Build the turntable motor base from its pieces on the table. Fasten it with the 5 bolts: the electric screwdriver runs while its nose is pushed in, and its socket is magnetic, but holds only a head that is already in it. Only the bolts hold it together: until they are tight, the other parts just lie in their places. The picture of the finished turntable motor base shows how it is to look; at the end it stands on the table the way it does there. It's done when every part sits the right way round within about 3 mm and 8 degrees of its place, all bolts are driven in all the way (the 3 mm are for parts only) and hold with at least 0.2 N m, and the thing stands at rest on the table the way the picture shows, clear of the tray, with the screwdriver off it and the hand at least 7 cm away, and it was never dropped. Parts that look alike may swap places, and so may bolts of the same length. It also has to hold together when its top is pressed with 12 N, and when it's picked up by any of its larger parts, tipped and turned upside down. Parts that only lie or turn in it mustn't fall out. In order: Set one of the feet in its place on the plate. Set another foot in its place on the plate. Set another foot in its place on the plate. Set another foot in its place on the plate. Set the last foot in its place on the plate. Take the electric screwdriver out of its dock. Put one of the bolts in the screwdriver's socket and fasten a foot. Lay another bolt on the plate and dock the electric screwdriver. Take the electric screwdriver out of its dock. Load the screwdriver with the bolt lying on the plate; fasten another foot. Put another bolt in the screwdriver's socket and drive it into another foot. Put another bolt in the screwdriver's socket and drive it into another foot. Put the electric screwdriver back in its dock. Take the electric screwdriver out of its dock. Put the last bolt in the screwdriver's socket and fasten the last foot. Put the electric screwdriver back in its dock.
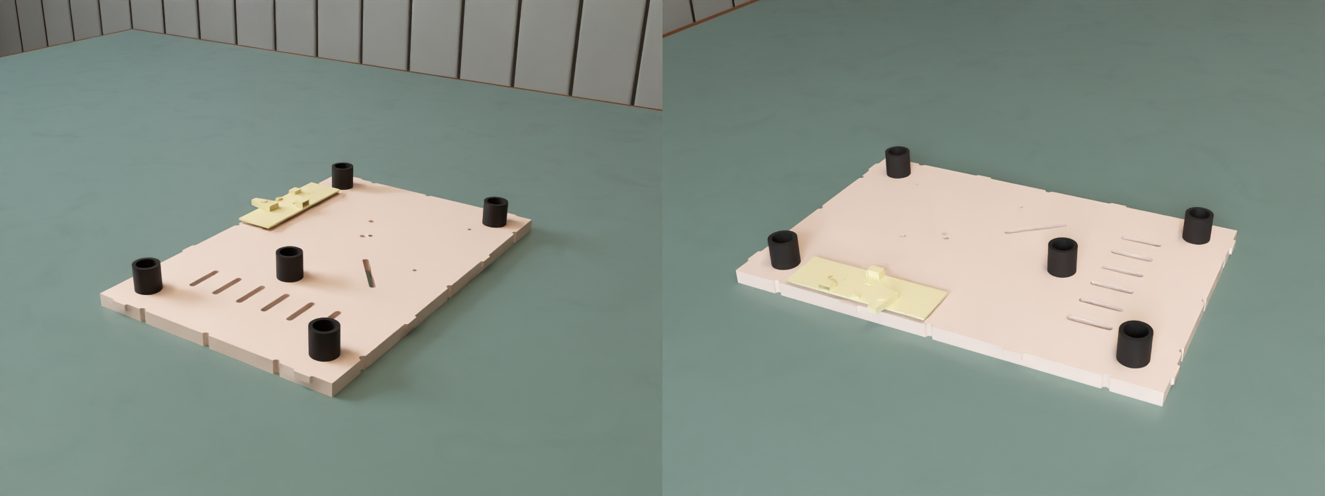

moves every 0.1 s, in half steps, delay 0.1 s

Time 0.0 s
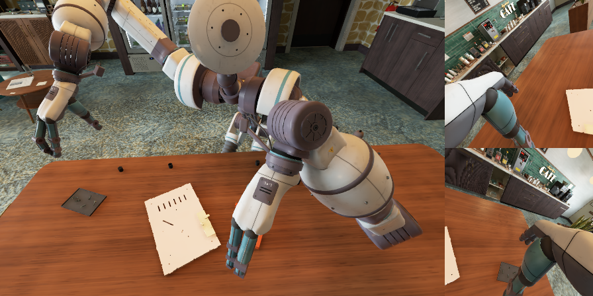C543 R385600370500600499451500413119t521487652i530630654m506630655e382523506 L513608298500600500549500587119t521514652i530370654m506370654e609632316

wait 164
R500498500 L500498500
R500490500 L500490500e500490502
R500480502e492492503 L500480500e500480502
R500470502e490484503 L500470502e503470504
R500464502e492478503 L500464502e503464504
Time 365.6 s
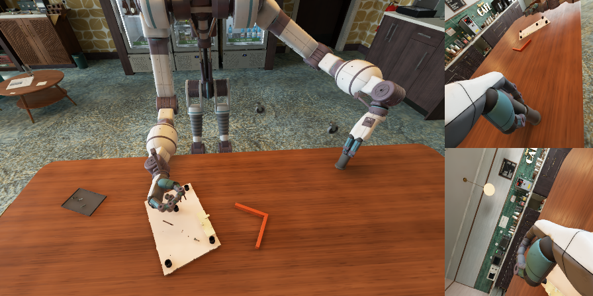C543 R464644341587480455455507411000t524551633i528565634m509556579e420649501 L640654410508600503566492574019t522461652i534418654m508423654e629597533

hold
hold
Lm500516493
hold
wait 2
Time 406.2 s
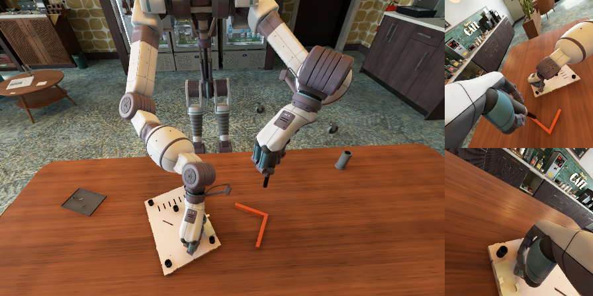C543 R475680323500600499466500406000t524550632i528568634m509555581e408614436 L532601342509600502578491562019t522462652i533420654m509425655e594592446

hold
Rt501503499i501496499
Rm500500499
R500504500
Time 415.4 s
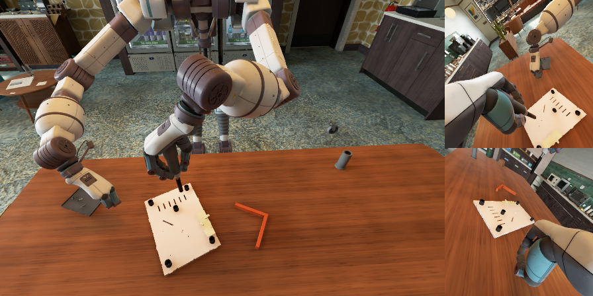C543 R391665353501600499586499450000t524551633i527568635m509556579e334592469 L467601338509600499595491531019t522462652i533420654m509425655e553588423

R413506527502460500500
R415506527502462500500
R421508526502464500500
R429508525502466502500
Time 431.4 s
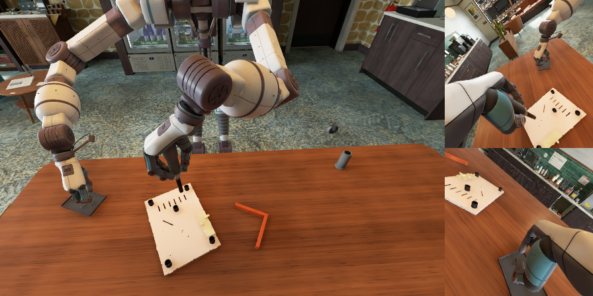C543 R365670364500600500534500406007t524538634i526578635m509554593e319580490 L467601338509600499595491531019t521462652i533420654m508425655e552588423

R501500504498540500500
R501500504498540500500
R501498504500540500500e510524511
R501500504500540502500
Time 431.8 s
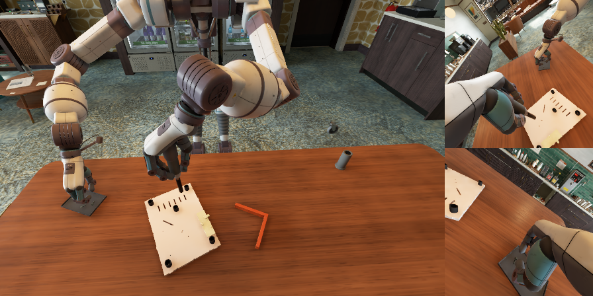C543 R365670365501600499507499400007t524538634i526578635m509554593e319584494 L467601338509600499595491531019t521462652i533420654m508425655e552588423

R502500502500540502500
R503502504500540502500
R500498502500540502500
R501498504500540502500
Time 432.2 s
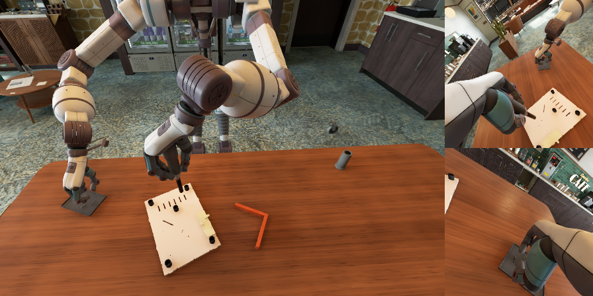C543 R365670366501600499480500402007t524538634i526578635m509554593e323590495 L467601338509600499595491531019t521462652i533420654m508425655e552588423

R501498504500540500500
R503500504500540502500
R503502504500540502500e527536488
R503502504502538502500
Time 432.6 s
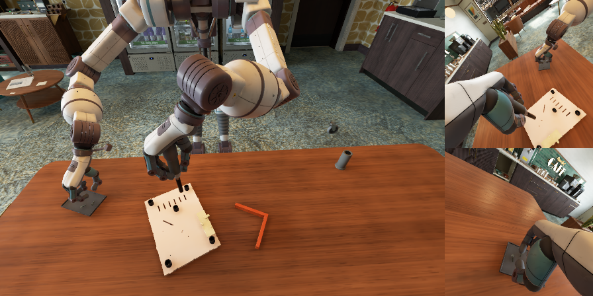C543 R365669366501600499450499413007t524538634i526578635m509554593e329599495 L467601338509600499595491531019t521462652i533420654m508425655e552588423

R503502504502538502500
R502498502502540502500
R505500503502540502500
R503500504502540502500
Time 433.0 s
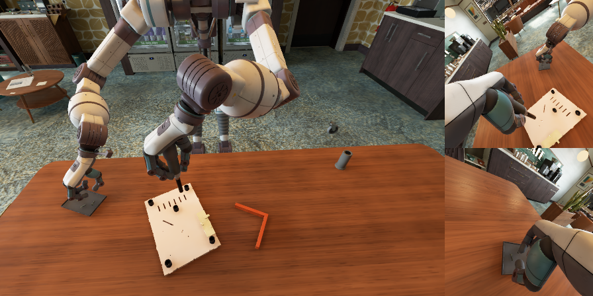C543 R365669367501600499428500430007t524538634i526578635m509554593e335606492 L467601338509600499595491531019t521462652i533420654m508425655e553588423

R503502504502540502500
R503502504502540502500 Lm501507497
R503502504502538502500 Li497524490
R502500502502538500500e537522474
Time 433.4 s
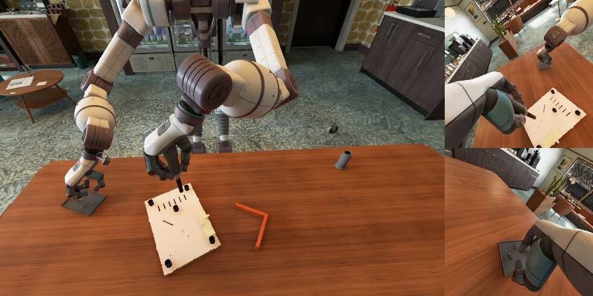C543 R365669367501600499414500450007t524538634i526578635m509554593e341612489 L467601338509600499595491531019t521462652i533420654m508425655e553588423

R502500502502536500500 Lm500508497
R502500502502530502500
R503502504502524502500
R502502502502516502500 Lt505470489
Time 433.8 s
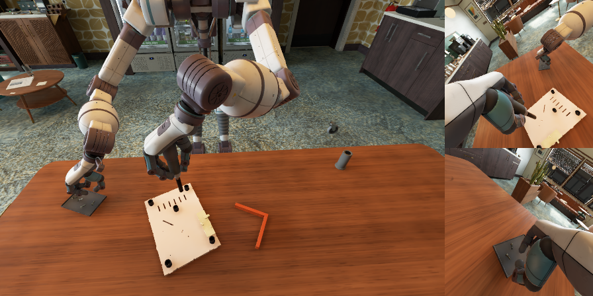C543 R365670368501600499404500473007t524538634i526578635m509554593e349617484 L467602338509600499595491531019t520462652i534420654m509425655e552588424

R502498500500510500500
Lt506470489
hold
hold
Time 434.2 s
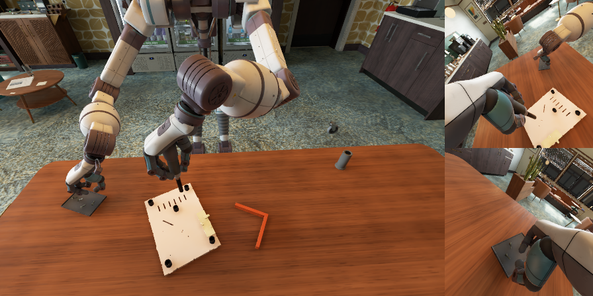C543 R366669368501600499403501477007t524538634i526578635m509554593e350618483 L467601338509600499595491531019t521462652i534420654m509425655e552588423

hold
hold
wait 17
R497506496500498500500
R495518491500492500500
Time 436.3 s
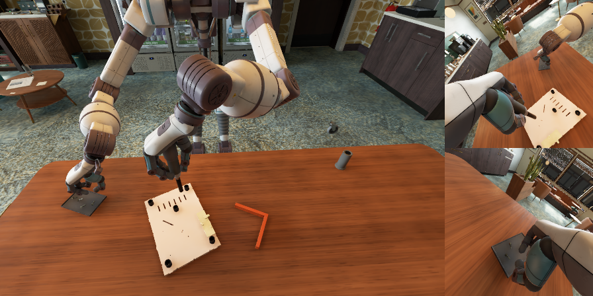C543 R366670368501600499403500477007t524538634i526578635m509554593e350618483 L467601338509600499595491531019t521462652i534420654m509425655e552588423

R490530485500488500500
R489540483500484500500
R491538483500486500500
R495534491
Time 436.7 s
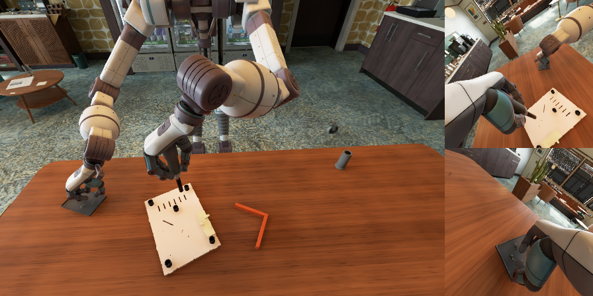C543 R364676365500600500405501469007t524538634i526578635m509554593e350617483 L467601338509600499595491531019t521462652i534420654m509425655e552588423

R497524496498496500500
R500522500
R500514502 Lt506469488
R500508502500500500500
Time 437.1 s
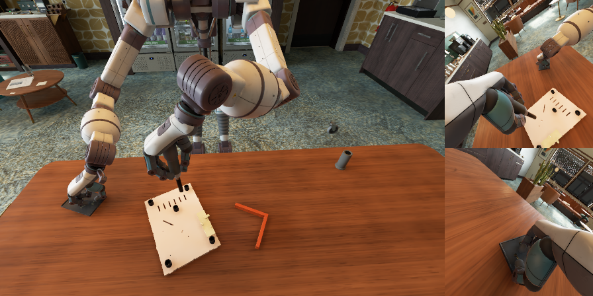C543 R363681364500600500406500466007t524538634i526578635m509554593e351618483 L467601338509600499595491531019t521462652i534420654m509425655e552588423

hold
hold
hold
R500500500
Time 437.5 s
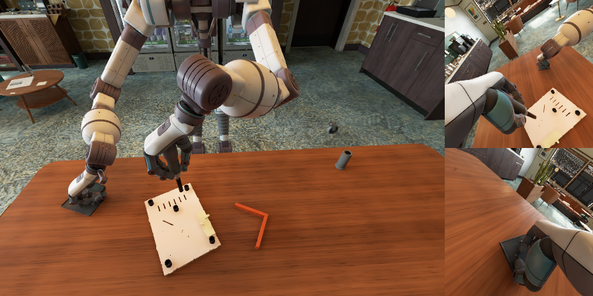C543 R363681364500600500406500466007t524538634i526578635m509554593e351618483 L467601338509600499595491531019t522462652i534420654m509425655e552588423

Re495496497
R500502500
R500504498
R500504498
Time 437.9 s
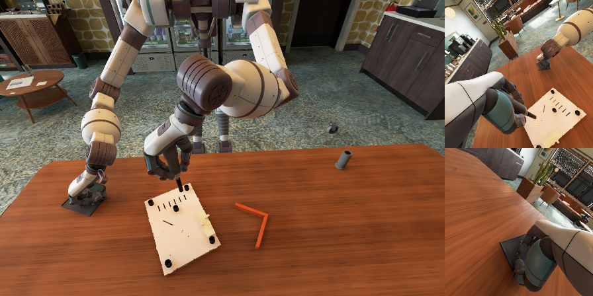C543 R363682364500600500406500466007t524538634i526578635m509554593e351618483 L467601338509600499595491531019t522462652i534420654m509425655e552588423

hold
R498502500
hold
Rt501501500
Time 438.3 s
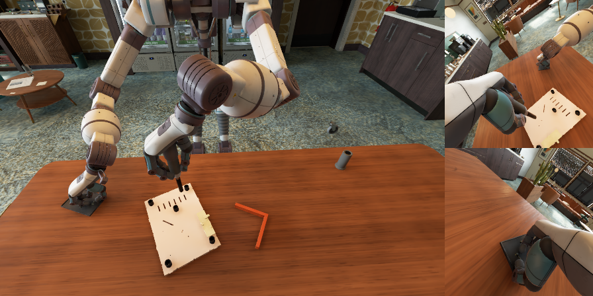C543 R363682364500600500406500466007t524538634i526577635m509554593e351618483 L467601338509600499595491531019t522462652i534420654m509425655e553588423

Rt501503499i500499500m500500499
R500500500t501505498i501497499m500500496
Rt501506497i501496498
Rt500505498i500496499m500500496
